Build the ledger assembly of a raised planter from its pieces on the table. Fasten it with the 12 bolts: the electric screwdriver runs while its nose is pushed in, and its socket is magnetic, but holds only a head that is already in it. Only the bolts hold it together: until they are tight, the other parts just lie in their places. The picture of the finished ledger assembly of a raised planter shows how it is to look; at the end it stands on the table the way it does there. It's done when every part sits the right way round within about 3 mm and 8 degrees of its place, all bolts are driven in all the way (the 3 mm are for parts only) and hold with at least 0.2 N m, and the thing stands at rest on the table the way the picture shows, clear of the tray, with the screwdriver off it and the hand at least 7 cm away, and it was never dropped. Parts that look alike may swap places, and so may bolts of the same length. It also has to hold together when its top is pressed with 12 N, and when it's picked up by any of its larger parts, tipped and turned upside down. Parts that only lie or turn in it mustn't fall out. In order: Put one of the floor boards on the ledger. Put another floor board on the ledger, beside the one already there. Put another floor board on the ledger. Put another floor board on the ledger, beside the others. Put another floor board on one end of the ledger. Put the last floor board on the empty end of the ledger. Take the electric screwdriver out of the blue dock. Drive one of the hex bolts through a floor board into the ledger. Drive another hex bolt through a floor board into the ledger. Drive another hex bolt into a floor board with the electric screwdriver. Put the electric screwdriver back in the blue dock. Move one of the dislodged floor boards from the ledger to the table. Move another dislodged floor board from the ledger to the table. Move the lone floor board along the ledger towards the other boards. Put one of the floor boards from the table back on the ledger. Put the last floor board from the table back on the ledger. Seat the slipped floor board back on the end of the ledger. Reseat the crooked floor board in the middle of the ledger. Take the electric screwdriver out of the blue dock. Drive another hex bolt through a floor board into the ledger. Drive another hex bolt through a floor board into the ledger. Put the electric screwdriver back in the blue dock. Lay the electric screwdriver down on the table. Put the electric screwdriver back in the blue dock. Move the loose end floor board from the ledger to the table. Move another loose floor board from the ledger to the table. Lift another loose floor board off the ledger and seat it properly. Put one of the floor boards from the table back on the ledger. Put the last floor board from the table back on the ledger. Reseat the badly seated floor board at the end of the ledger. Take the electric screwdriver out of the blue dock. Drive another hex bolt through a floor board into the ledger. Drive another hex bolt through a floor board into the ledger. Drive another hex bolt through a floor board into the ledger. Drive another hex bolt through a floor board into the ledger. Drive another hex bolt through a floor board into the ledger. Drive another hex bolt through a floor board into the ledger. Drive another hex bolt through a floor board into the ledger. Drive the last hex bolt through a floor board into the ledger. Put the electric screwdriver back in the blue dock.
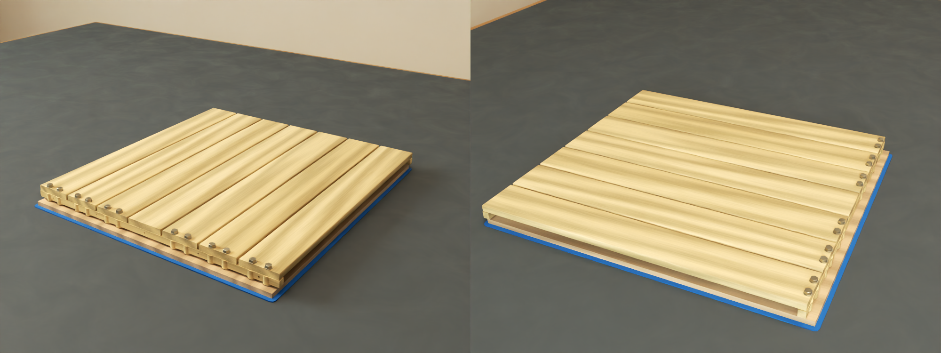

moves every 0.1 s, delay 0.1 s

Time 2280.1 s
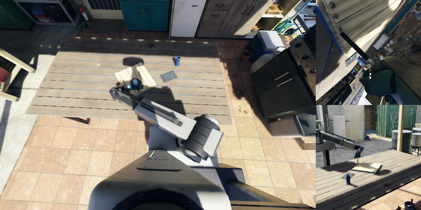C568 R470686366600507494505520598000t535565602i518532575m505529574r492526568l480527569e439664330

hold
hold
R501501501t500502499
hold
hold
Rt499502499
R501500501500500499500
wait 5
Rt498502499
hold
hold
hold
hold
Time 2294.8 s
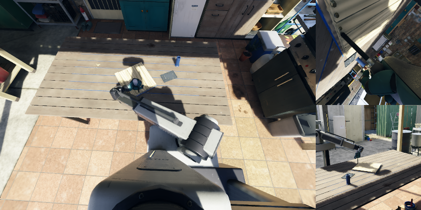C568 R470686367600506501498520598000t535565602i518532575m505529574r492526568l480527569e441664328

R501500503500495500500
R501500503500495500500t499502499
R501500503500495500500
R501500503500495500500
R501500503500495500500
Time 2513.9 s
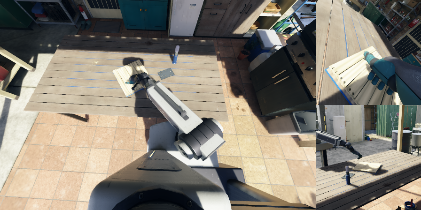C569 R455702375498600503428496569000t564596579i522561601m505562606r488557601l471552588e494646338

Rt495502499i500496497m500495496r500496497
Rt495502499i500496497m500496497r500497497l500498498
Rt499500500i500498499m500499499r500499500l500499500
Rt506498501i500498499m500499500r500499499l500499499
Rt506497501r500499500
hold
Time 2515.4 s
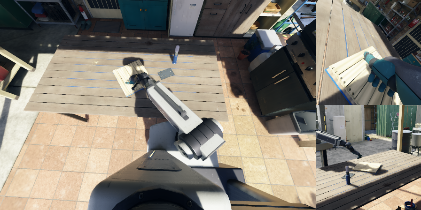C569 R455702375498600503428496569000t564595579i521551593m505552598r489548593l472545582e494646338

Rt497502500i500498498m500498497r500498498l500499499
Rt495503499i500497497m500497496r500498497l500499499
Rt494503499i500497497m500497496r500498497l500499499
Rt495502499i500498497m500498497r500498497l500499499
Rt496502499i500498497m500498497
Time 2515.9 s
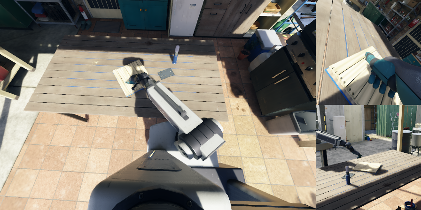C569 R455702375498600503428496569000t559598579i522549591m505550595r488547591l472545582e494646338

Rt497501500m500498497r500498498
Rt505498501i500499500m500498500r500498499l500497497
Rt508496502i500499500m500498500r500498499
Ri500499500
hold
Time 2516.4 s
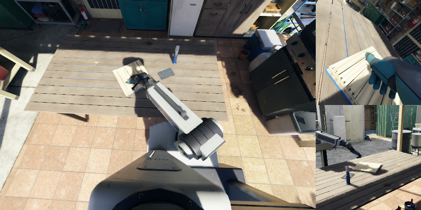C569 R455702375498600503428496569000t563596580i522547589m505546593r488543588l472542578e494646338

Rt502499500i500498499m500498498r500498498l500499499
Ri500491489m500491488r501491488l501493490
Ri500501500m500501500r501500500l500501500
Rt499501500i500500499m500500499r500500499l501500500
Rt497502499i500500498m500500498r500500499l500500499
Rt496502499i500499497m500499497r499499497l500500499
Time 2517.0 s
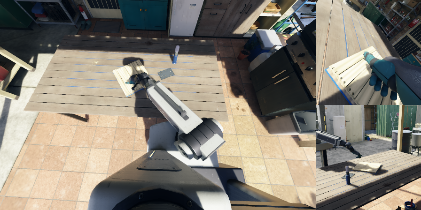C569 R455702375498600503428496569000t564596580i522544586m505544589r489540585l473540576e494646338

Ri500498496m500498495r500499496l500499499
Rt496502499i500499496m500498495r500499496l500500499
Rt495502499i500498495m500498494r500498495l500499498
Ri500498495m500498494r500498495l500499497
Rt497501500i500499495m500499494r500499495
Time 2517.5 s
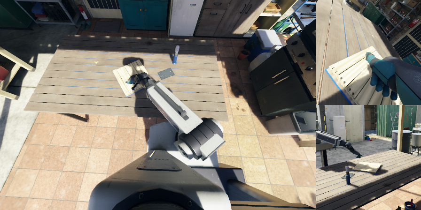C569 R455702375498600503428496569000t557599578i522541578m505540581r489538578l473538573e494646338

Rt498501500i500499495m500499494r500499495l500499498
Ri500499495m500499494r500499495l500499498
Ri500499495m500499494r500499495l500499498
Ri500499495m500499494r500499495l500499498
Ri500499494m500499494r500499495l500499498
Rm500499494r500499495l500499498
Ri500499494m500500494r500499495l500499498
Rm500500494r500500495l500499498
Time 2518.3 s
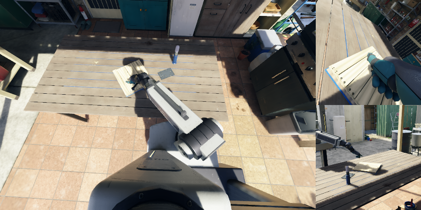C569 R455702375498600503428496569000t555600578i521536571m505535573r489533570l473536567e494646338

Ri501500494m500500494r500500495l500499498
Ri501500494m500500494r500500495l500499498
Rm500500494l500500498
Ri500500494m500500494r500500495l500500498
Rm500500494l500500498
Ri500500494m500500494r499500495
Rm500500494r499500495l500500498
Ri500500494m500501494l500500498
Rm500501494r500500495
Ri500501494m500501494r500500495l500500498
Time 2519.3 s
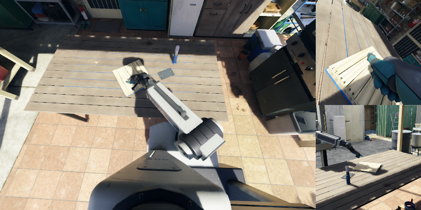C569 R455702375498600503428496569000t555600578i521531563m505530564r489529563l473534565e494646338

Rm500501494
Rm500501494r500501495l500500498
Rm500501494r500501495
Rm500501494r500501495l499500498
Rm500501494r500501495
Rr500501495l500500498
Rr500501495
Rr500501495l500500498
Rr500501495l500500498
Rr500501495
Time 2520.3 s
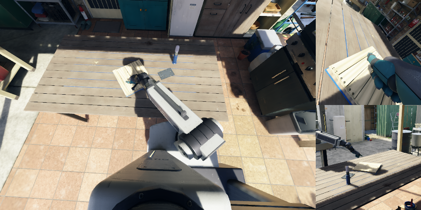C569 R455702375498600503428496569000t555600578i521530562m505527557r489526556l473533563e494646338

Rr499501495l500500498
Rr499501495l500500498
Rr500501495
Rr500501495l500500498
Rr500502495l500500498
Rr500502495
Rl499500498
Rl499500498
hold
Rl500500498
Rt501499500i501500496m500502494r499502495l500500498
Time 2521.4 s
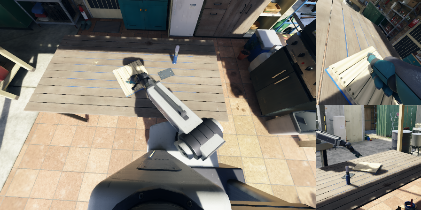C569 R455702375498600503428496569000t555600578i521530562m505527557r489525549l473531561e494646338

Rt511490506i500498515m501501497r499502496
Rt517463524i499515547m501502508r501501503l501500500
Rt502432540i496555560m501505520r502502514l504500503
Rt464410538i496572540m501506526r502505523l507501507
Rt449426522i495553514m500508519r502504520l507501509
Rt455453505i497526498m500506512r501505517
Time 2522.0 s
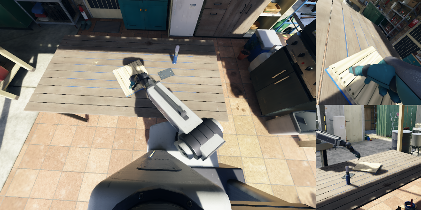C569 R455702375498600503428496569020t550523623i518586622m506531577r491527566l479531565e494646338

Rt477480498i498510498m500504507l501501504
Rt494490497i500507498m500501504
R500499501t497498498i500499500l502501501
R494498504499503500500t498503499i500496501
R487497506499507500500t498505500i500497501
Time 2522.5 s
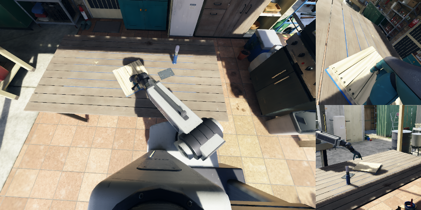C569 R455702375498600503428497569062t517492622i516600620m506536587r492531578l481533570e492646339

R481501508499510500500t499505500i500499500
R477507510499511500500t500504500i500497501
R475516510499511499500t500504500i500499501
R476522509499511499500t500504500i500497501
R482525507500508500500t500504500i500497501
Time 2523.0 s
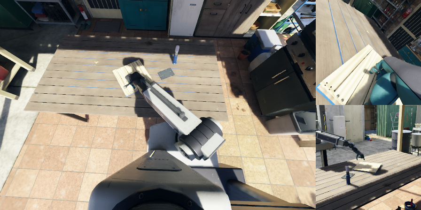C569 R443707379499600500442499582053t515499622i516597621m506536587r492531578l482533570e477651341

R489525504500505500500t499504500i499496501
R496522502t499504499i499495501
R500517501t500504498i500495499
R501509501t500503497i500495497
R501508501t500504497i500495493
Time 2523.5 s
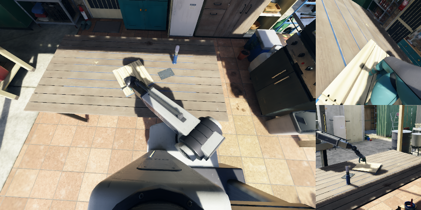C569 R439717381500600499448500585044t515504621i515590622m506536587r492531578l482533570e473658343

Rt501505494i500496492
Rt501506494i500496493
Rt500506494i500496493
Rt501507493i501496493
Rt501508493i501496493
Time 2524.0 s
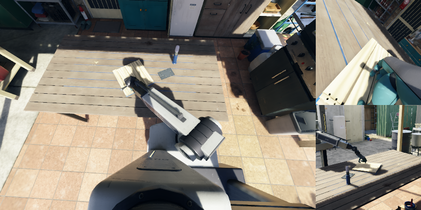C569 R439718381500600499448501585035t515510613i515582611m506536587r492531578l482533570e473660343

Ri501496496
Rt501505497i501495498
Rt501505498i501495500
R500501500i501495500
R500502500t500504498i500495500
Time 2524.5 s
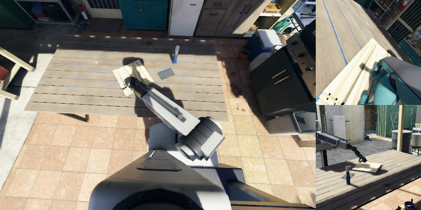C569 R439719381499600500448500585021t517520606i517575605m506536587r492531578l482533570e473660342

R500502500t500504499i500495500
Rt500504499i500495500
R500501500t501504500i501495500
R501502501t501503500i501495500
R501502501t501503500i501495500
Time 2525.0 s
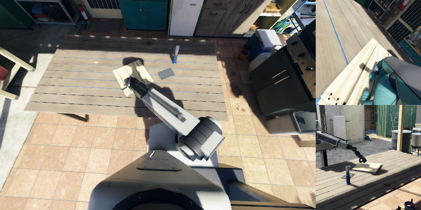C569 R438720380499600500448500585012t517525604i518568605m506536587r492531578l482533570e473661342

R501502501t500503500i500495499
R501502501t500503500i500495499
R501502501t500503500i501495499
Rt500503500i501495499
R500501501t500504500
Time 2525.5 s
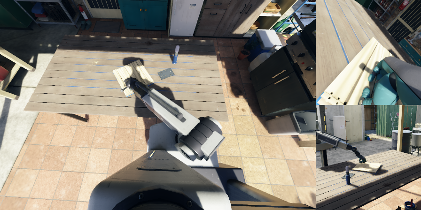C569 R439721381499600500448499585003t518530604i519561605m506536587r492531578l482533570e473662342

R501500501t500504499
Rt500504500
Rt500504500
Rt500504500
Rt500500499i500498499r500500499
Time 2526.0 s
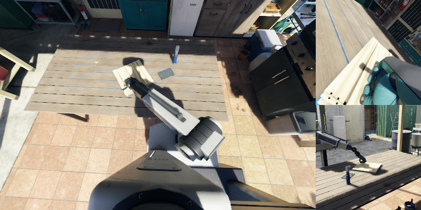C569 R439721381499600500448500585000t517536604i519558604m506536587r492531578l482533570e473662342

Rt500501498i500497498m500499497r500499497l501499498
R500500500t501502498i501495498m500498496r500499496l501499497
Rt501507497i501494496m500498496r500499496l501499496
R500501501t500501501i500502501m500501503r499501502l500500502
R501502501i499504502m500501503l500501502
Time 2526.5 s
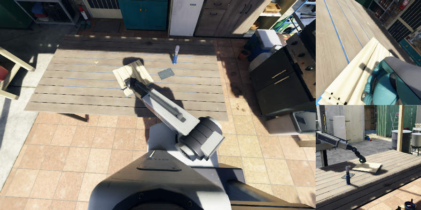C569 R438721381499600500448500585000t518540602i520553601m506534583r492530575l482532567e473662342

R501502501
R501502501m500501501l500501502
Rt500499501i500502501m500501501
Rt500498502
Ri499503502
hold
Rt499498503
Ri499503503
Rt499497503
Ri499504503
hold
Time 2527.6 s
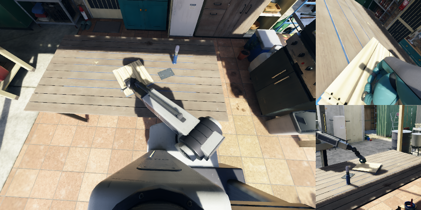C569 R438721381499600500448499585000t517539604i519557604m506536587r491532579l482533570e472662342

R502502500
hold
R502503499t500496502
hold
R502503499
R502503499t500497502
Rt500499500i500499500r500500499
R502504499t501504498i501495498m500499498r500499497l501499498
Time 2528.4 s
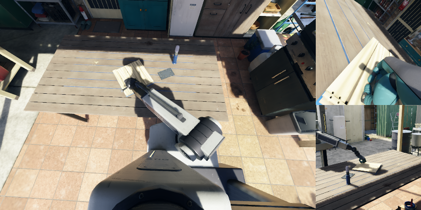C569 R438721380499600500448499585000t517538604i519559604m506537587r491532579l482533570e473662342

Rt501507496i502492496m500498496r501499496l501499496
R502503500t501508496i501492496m500498496r501499496l502499496
Rt500505498i500497498m500498496r500499496l502500496
Rt500502500i499500500m500498496r500499496l502500496
Rt500500501i500502501m500498496r500499496l501499496
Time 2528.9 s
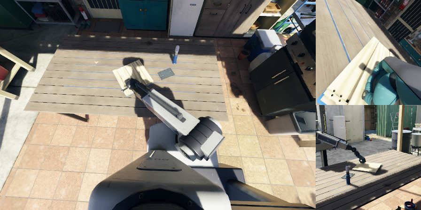C569 R439722380499600500448499585000t518543601i520553601m506534582r492530574l483531565e473662341

R502501500t500499501m500499496r500499496l500499497
Rt500498501i500502501r500499496l500500499
R502501500m500501500r500500498l500501502
R502501500t500498501i499501501m500501502r500501501l500501504
R502500499t500498502m500501503r500501502l500501505
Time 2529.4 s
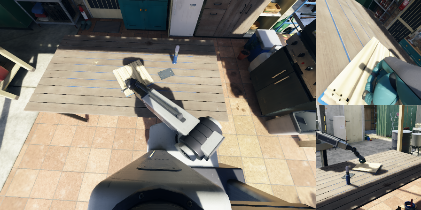C569 R439722379499600500448499585000t518541602i520555602m507533579r492530571l483531563e474662341

Ri499501502m500501504r500501502
Rr500500502l500500503
R501501500i500501501m500501503l500500503
Rr500500501
Rm500501502
Rr499500501l500501502
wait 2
R501502499
hold
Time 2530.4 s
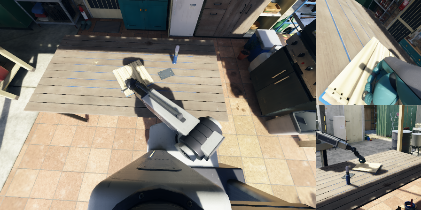C569 R439721379499600500448499585000t518541603i520556603m507535584r491531577l482532568e474662340

R502502500
R502502500t500498501
hold
R502502499m500500501
hold
R502502499
hold
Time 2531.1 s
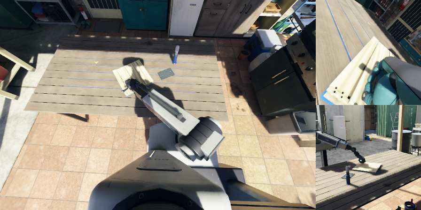C569 R440721378499600500448499585000t518540603i520556603m507535585r491531577l482532568e474662340

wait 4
R502501500
hold
R502502499
hold
R501502499
R501502499
hold
